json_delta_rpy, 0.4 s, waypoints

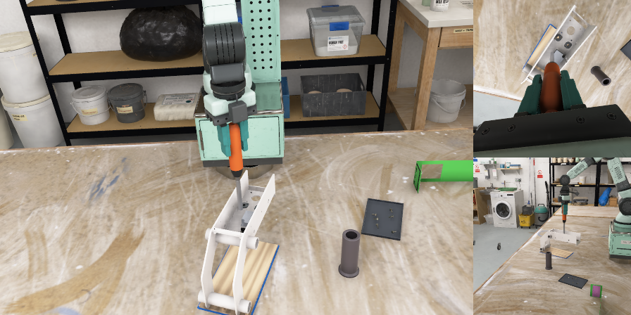R 424 11 1083, 1 1 -100, -47 88 0, 29. Camera 1247 88 1579, -84 -8 -54, -4 100 -8

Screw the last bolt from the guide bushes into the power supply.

{"arm": {"position": {"x": -11.1, "y": 0.6, "z": 1.2}, "rotation": {"roll": 0.0, "pitch": 0.0, "yaw": -17.7}, "grip": 0.00}}
